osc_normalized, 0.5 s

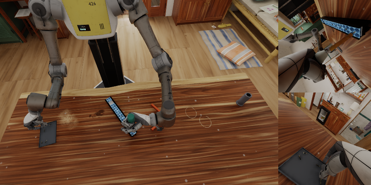R 573 -376 35, 6 9 -99, 24 -97 -7, 0, tips 18 39 122, 19 62 124, 7 47 80, -11 44 71. L 713 130 184, 60 -80 -3, 80 60 3, 0, tips 22 -63 116, 22 -40 73, 6 -39 73, -10 -36 66. Base. Camera 954 203 869, -56 4 -83, 11 99 -2

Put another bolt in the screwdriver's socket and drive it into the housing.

[0.000, 0.000, 0.000, 0.000, 0.000, 0.000, 1.00, 0.000, 0.000, 0.000, 0.000, 0.000, 0.000, 0.000, 0.000, 0.000, 0.000, 0.000, 0.000, -0.003, 0.007, -0.001, 0.000, 0.000, 0.000, 1.00, 0.000, 0.000, 0.000, 0.000, 0.000, 0.000, 0.000, 0.000, 0.000, 0.000, 0.000, 0.000, 0.000, 0.000, 0.000]
